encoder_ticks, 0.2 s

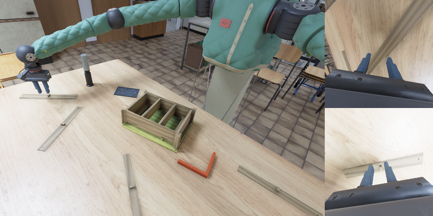R joints 72 43 -84 46 -96 77 -49, 971 -594 62, 0 0 -100, 78 -62 0, 30. L joints 71 54 -89 63 79 -101 -105, 790 663 65, -46 20 -87, 79 -35 -50, 45. Torso joints 731. Base. Camera 1088 380 621, -59 -50 -63, -70 71 9
2871,2534,1098,2568,961,2919,1493,30,2856,2662,1039,2761,2944,896,858,45,731,0,0,2048

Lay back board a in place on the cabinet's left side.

2871,2534,1098,2568,961,2919,1493,30,2871,2643,992,2788,2861,872,742,45,731,0,0,2048
